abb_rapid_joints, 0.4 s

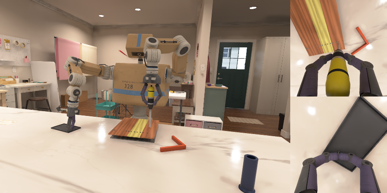R joints 108 25 -126 85 -65 10 -51, 463 -296 1, 4 -10 -99, -94 -35 0, 0, tips 0 -7 128, 0 7 129. L joints 135 8 -126 77 -71 46 58, 456 180 209, 0 0 -100, 10 100 0, 25, tips 0 20 146, 0 -21 146. Torso joints 384. Base. Camera 1319 361 378, -96 -24 -16, -24 97 4
T_ROB_R: MoveAbsJ [108.1,24.9,-126.2,85.2,-65.0,10.4,-51.3], vmax, fine, tool0;
T_ROB_R: g_MoveTo 0.0;
T_ROB_R: Set_thumb [0.0,-7.4,128.4];
T_ROB_R: Set_index [0.0,6.8,128.8];
T_ROB_L: MoveAbsJ [135.1,7.8,-126.4,77.0,-71.4,46.2,58.0], vmax, fine, tool0;
T_ROB_L: g_MoveTo 24.8;
T_ROB_L: Set_thumb [0.0,20.4,145.8];
T_ROB_L: Set_index [0.0,-21.0,145.8];
Set_torso [384.0];
Set_base [0.0,0.0,0.0];

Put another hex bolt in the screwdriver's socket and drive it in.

T_ROB_R: MoveAbsJ [109.3,25.3,-125.8,86.0,-65.8,10.9,-51.1], vmax, fine, tool0;
T_ROB_R: g_MoveTo 0.4;
T_ROB_R: Set_thumb [0.0,-5.6,127.6];
T_ROB_R: Set_index [0.0,3.3,127.0];
T_ROB_L: MoveAbsJ [135.3,7.9,-126.4,77.1,-71.5,46.3,58.0], vmax, fine, tool0;
T_ROB_L: g_MoveTo 9.9;
T_ROB_L: Set_thumb [0.0,-2.4,135.9];
T_ROB_L: Set_index [0.0,12.1,129.8];
